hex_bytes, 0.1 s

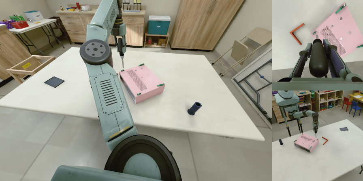R -104 286 630, 2 100 -1, 97 -2 -26, 32. Base. Camera 574, 0 75 66, 100 0 0

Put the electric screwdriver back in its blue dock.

7C88FB7C28047FC903FFF800800800
